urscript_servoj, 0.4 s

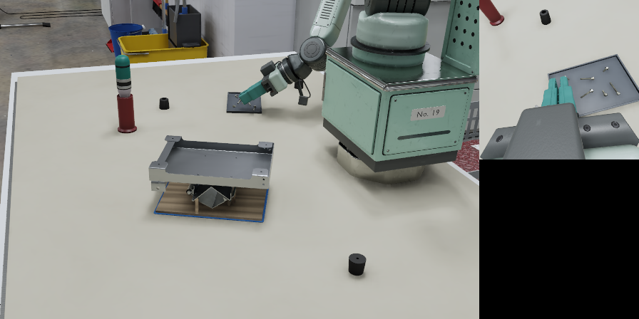R joints 110 73 25 133 -44 -45 -43, 195 -384 40, 73 -35 -58, -43 -90 1, 6. Camera 674 1009 591, -28 -85 -45, -95 31 2
servoj([1.9256, 1.2731, 0.4315, 2.3177, -0.7697, -0.7906, -0.7422])
rq_move(239)

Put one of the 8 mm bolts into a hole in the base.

servoj([1.6485, 1.0763, 0.4754, 2.3748, -0.4753, -0.6588, -0.7369])
rq_move(255)
